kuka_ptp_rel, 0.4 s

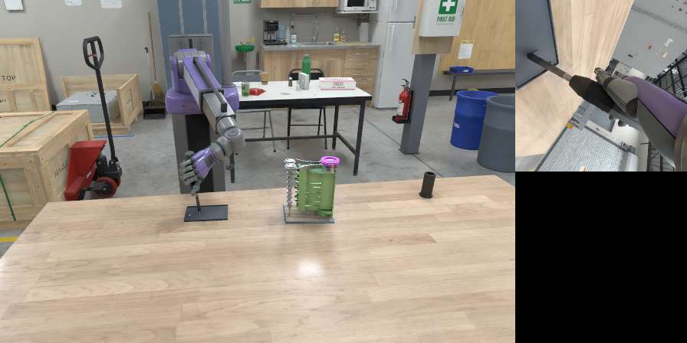R joints -16 73 156 -75 -72 20, 716 -25 145, -15 -93 -34, 99 -13 -9, 0, tips 65 96 79, 21 45 89, 5 38 84, -11 34 79, -28 41 74. Torso joints 679. Base. Camera 1826 121 659, -90 10 -42, 11 99 -1

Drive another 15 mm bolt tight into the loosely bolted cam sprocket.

PTP_REL {A1 -0.17, A2 -0.38, A3 -14.0, A4 -1.99, A5 9.57, A6 -2.13}
